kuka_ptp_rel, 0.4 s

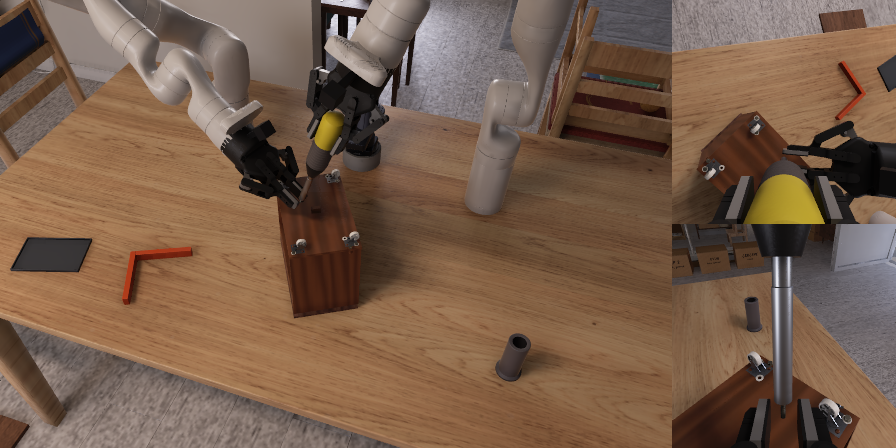R joints -38 51 -78 131 5 -12 53, 441 -11 259, 31 85 -43, 94 -35 -1, 17. L joints -5 12 -33 78 -10 73 167, 473 73 436, 18 -39 -90, -24 -91 35, 37. Camera 1150 309 967, -67 -22 -71, -32 95 1

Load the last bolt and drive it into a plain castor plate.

R: PTP_REL {A1 -7.25, A2 -1.65, A3 -3.54, A4 1.54, A5 0.63, A6 5.13, A7 -0.50}
L: PTP_REL {A1 0.79, A2 -0.10, A3 0.06, A4 -0.09, A5 1.36, A6 0.34, A7 -0.81}
L: GRIP(25.4)
